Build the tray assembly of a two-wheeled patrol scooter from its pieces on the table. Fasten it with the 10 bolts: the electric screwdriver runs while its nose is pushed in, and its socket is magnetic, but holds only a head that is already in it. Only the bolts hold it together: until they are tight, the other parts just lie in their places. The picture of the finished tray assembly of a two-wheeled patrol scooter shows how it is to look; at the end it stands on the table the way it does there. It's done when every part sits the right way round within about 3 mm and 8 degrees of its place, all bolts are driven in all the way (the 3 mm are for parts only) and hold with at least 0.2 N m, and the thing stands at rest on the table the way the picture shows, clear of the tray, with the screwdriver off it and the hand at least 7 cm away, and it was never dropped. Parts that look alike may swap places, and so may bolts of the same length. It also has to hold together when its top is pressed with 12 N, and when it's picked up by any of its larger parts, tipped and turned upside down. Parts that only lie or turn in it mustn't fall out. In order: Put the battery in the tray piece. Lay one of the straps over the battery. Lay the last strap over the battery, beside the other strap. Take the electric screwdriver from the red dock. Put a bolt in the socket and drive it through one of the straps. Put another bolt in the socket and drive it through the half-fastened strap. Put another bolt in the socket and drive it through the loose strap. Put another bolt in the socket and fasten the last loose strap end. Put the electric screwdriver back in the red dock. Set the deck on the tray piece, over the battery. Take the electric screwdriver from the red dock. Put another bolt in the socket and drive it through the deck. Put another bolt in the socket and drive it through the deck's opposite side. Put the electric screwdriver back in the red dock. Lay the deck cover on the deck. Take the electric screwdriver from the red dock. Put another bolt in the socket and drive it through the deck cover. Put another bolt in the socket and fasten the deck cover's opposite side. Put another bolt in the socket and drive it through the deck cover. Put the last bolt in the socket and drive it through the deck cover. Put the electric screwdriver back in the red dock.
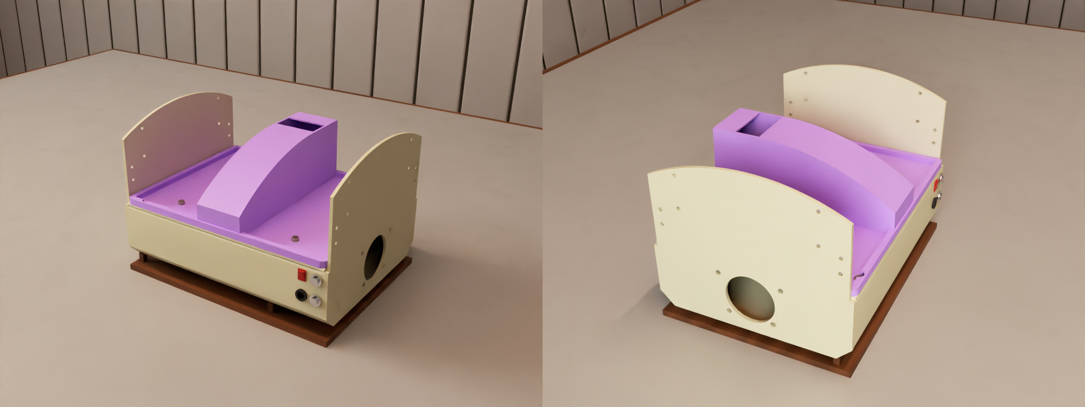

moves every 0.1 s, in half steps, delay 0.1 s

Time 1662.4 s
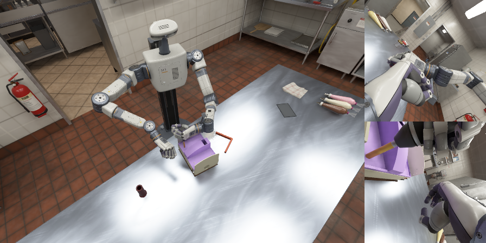C549 R464731381501580440590473465004t517533607i518560608m506543574r490540566l478539559e368668443 L471705418406500535535506594000t518471623i521459622m505459622r490461573l478462572e539729502

L501508498
L504504497
L504498497
L504492497
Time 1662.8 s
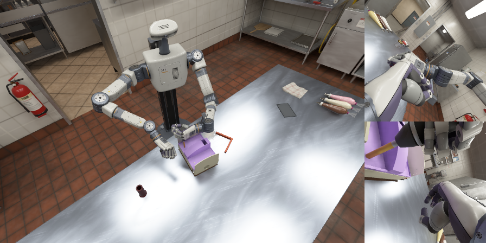C549 R464731381501580440590473465004t517533607i518560608m506543574r490540566l478539559e368668443 L471705418406499535535505594000t518471623i521459622m505459622r490461573l478462572e539729502

L504486495
L504480497
L500476500
L499484502
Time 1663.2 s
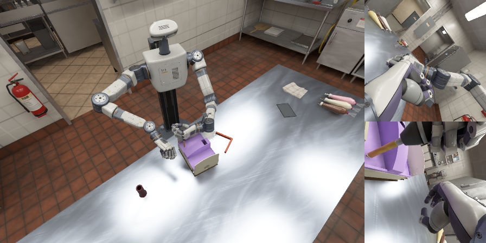C549 R464731380501580440590473465004t517533607i518560608m506543574r490540566l478539559e368668443 L471701417406497535534505594000t518471623i521459622m505459622r490461573l478462572e539728501

L499492502
hold
hold
hold
hold
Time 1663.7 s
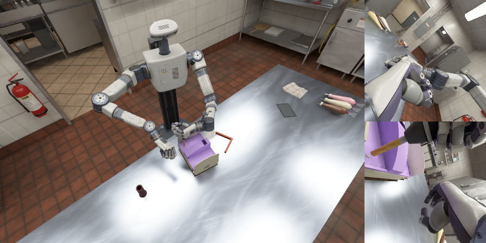C549 R464731380501580440590473465004t517533607i518560608m506543574r490540566l478539559e368668443 L471700418406497534534505594000t518471623i521459622m505459622r490461573l478462572e540728501

hold
hold
hold
hold
hold
hold
hold
hold
hold
hold
hold
hold
hold
hold
hold
hold
hold
hold
hold
hold
hold
hold
hold
hold
hold
hold
hold
Lt500497499
hold
Lt500497500
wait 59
Lt501494498
R496496498 L500494500t501485495i498507496m500504497
R495490497 L500486500t502477492i496511494m499508495
R488484497 L505474503499496497500t502479493i496512493
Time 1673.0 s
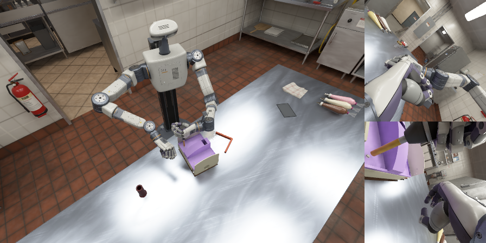C549 R464731380501580440590473465004t517533607i518560608m506543574r490540566l478539559e368668443 L471700418406497535534505594000t518470622i521459622m505460621r490461573l478462572e540728501

R482478496 L514462507499492497500t502482494e528494506
R474470494 L527450508499486497500i495514492
R468464492 L540438510500482500500m500501499
R461462488 L553430509500478500500
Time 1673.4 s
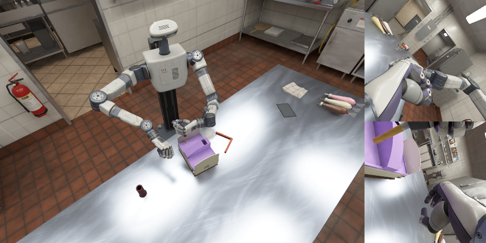C549 R460726379501580440590473465004t517533607i518560608m506543574r490540566l478539559e365665445 L474693418404498529529505596000t517467622i522458622m505466618r490461573l478462572e544727502

R459464488 L561428511498476499500
R459464488 L567424512498474499500t503483494
R463466489 L565422513501472498500e568468525
R467470491 L565424513501472498500
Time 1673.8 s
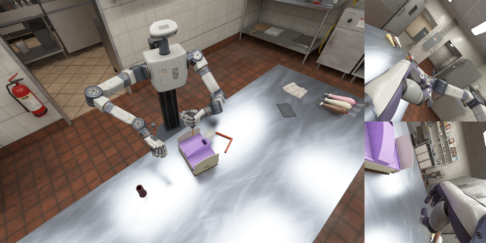C549 R450717376501580440590473466004t517533607i518560608m506543574r490540566l478539559e358658451 L489675420400498509508505600000t517467622i522458623m505466618r490461573l478462572e560721509

R472474494 L567428514500474500500
R480480495 L568430514500474500500
R489486495e492500507 L568430514500472500500
R495492497 L568426514500472500500i495514491
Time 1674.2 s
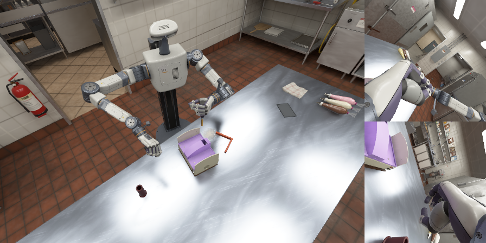C549 R445712375501580440590473466004t517533607i518560608m506543574r490540566l478539559e355656454 L503660422401498488488504599000t517467622i522458623m505466618r490461573l478462572e572714514

L568424514501472498500
L565424513499472497500e541446521
L566424511499472497500
L565422513500472500500
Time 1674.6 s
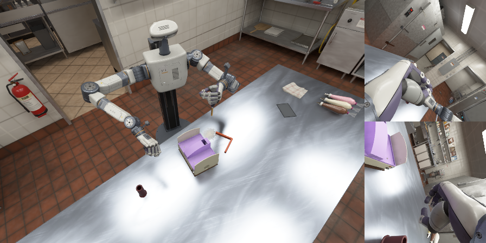C549 R445711374501580440590473466004t517533607i518560608m506543574r490540566l478539559e355656454 L516646424405498470470505595000t517467622i522458622m505466618r490461573l478462572e579706517

L565426513502472501500
L563426512501474498500
R500500500 L561430511501474498500
L550440510501476498500
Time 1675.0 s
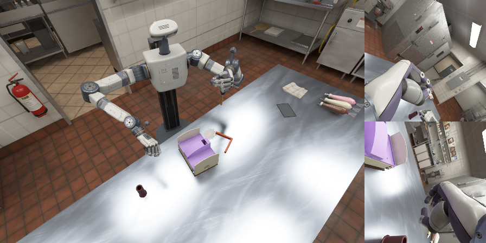C549 R445711374501580440590473465004t517533607i518560608m506543574r490540566l478539559e355656454 L531629426413498451451504587000t517467622i522458622m505466618r490461573l478462572e585696519

L540452510501482498500i494514491
L527464508500486500500
L517478506500490500500
L507488503t504483494
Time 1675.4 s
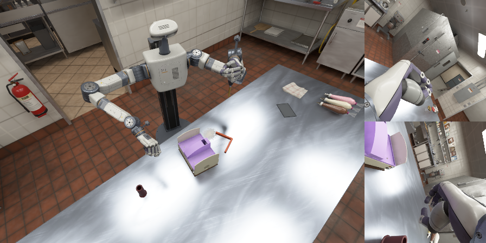C549 R445711374501580440590473465004t517533607i518560608m506543574r490540566l478539559e355656454 L541619427421498439439504579000t517467622i522459622m505466618r490461573l478462572e587689520

hold
Li494514491
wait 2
Li494515491
B501499499
L500500500503500499500 B502494493
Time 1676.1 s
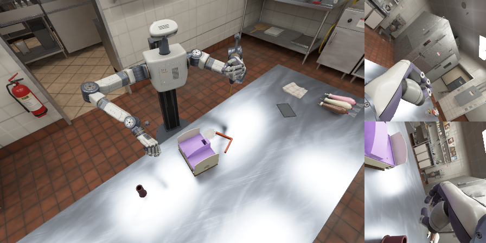C549 R445711374501580440590473465004t517533607i518560608m506543574r490540566l478539559e355656454 L542617428422498437437505578000t518467622i522459622m505466618r490461573l478462572e587688520

B504485483
B508476472
B511469462
Lt504484494 B514461453
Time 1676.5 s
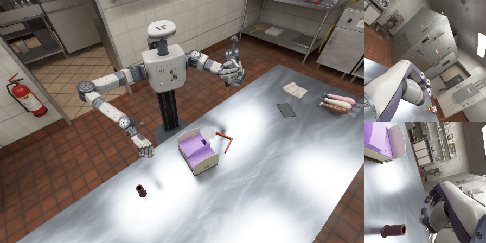C549 R432711372498580440588473461004t517533607i518560608m506543574r490540566l478539559e346656455 L532618420419498441441504581000t518467622i522459622m505466618r490461573l478462572e581688510

B519454446
B524449440
B527446435
Li494516490 B531444431
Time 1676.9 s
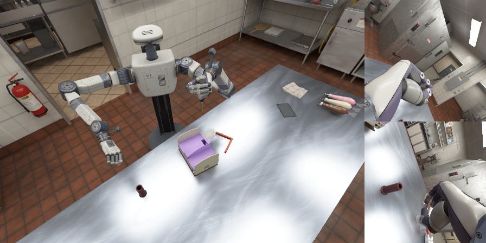C549 R380711362487580441579473446004t517533607i518560608m506543574r490540566l478539559e306656461 L487618392410498457457504590000t518467622i522459622m505466618r490461573l478462572e547688466

B536443428
B540445428
B542448428
B543452430
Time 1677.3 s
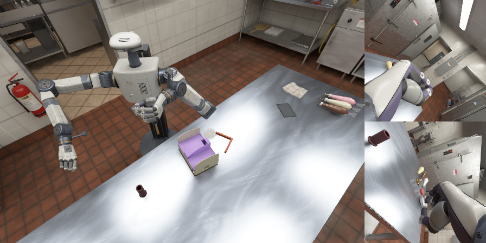C549 R327711359477580445568473432004t517533607i518560608m506543574r490540566l478539559e279656468 L438618368403498475475504597000t518467622i522459622m505466618r490461573l478462572e517688433

B543458435
Lt504484495 B542463440
B538469446
Li494516490 B534474452
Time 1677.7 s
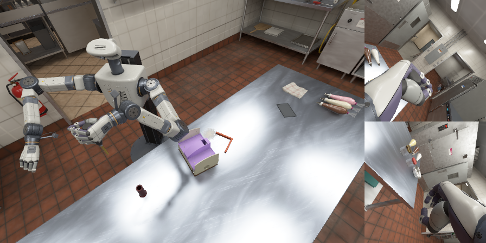C549 R275712362466580451552473419004t517533607i518560608m506543574r490540566l478539559e250656479 L385618348400498495495504600000t518467622i521459622m505466618r490461573l478462572e477688396

Lt504483494 B528481462
B522487471
B514491481
B507496491
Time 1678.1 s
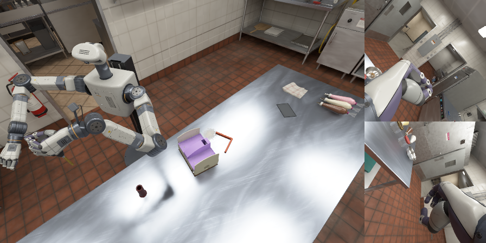C549 R246712367461580455542473413004t517533607i518560608m506543574r490540566l478539559e236656487 L353618340400498507507504600000t518468622i521459622m505466618r490461573l478462572e450688377

hold
hold
hold
hold
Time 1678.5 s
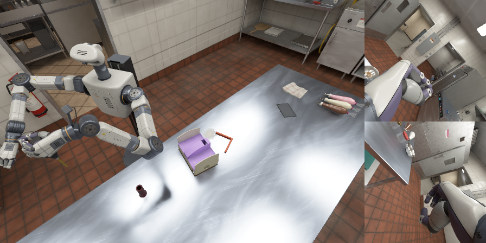C549 R244711368459580456541473413004t517533607i518560608m506543574r490540566l478539559e234656488 L351618339400498509509504600000t518468622i521459622m505466618r490461573l478462572e447688374

hold
hold
hold
hold
